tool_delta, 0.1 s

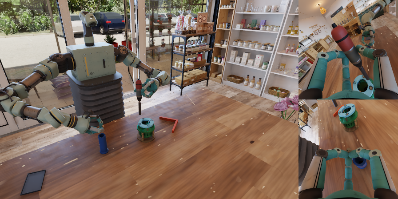R -253 564 768, 71 56 42, -5 64 -76, 0, tips 0 -8 132, 8 5 133, -5 4 131. L -51 409 888, -58 2 -81, -81 -1 58, 21, tips 0 29 147, 6 -12 139, -5 -12 139. Base. Camera 1460, 0 46 89, 100 1 0

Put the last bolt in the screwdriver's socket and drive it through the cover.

R516474548513513478500t500508494i488491489m512495491 L518515535493500500485t500472487i486515487m509512492 B500500500
